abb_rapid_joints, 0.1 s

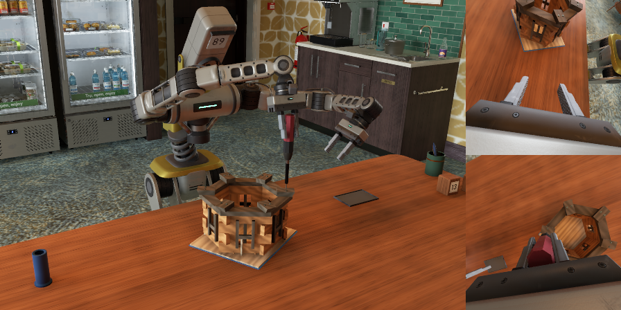R joints 119 -7 -98 51 -76 92 -115, 532 58 364, 30 -4 -95, -14 -99 0, 30. L joints 77 67 -68 76 125 -98 -76, 444 334 227, -11 -66 -74, -99 4 11, 60. Torso joints 371. Base. Camera 1688 -857 827, -80 49 -34, 52 85 1
T_ROB_R: MoveAbsJ [119.2,-7.3,-97.9,50.7,-76.2,92.2,-115.3], vmax, fine, tool0;
T_ROB_R: g_MoveTo 29.6;
T_ROB_L: MoveAbsJ [77.1,67.0,-68.0,76.0,125.1,-97.5,-75.9], vmax, fine, tool0;
T_ROB_L: g_MoveTo 59.5;
Set_torso [371.4];
Set_base [0.0,0.0,0.0];

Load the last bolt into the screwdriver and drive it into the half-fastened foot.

T_ROB_R: MoveAbsJ [119.2,-7.2,-97.9,50.7,-76.2,92.1,-115.3], vmax, fine, tool0;
T_ROB_R: g_MoveTo 0.0;
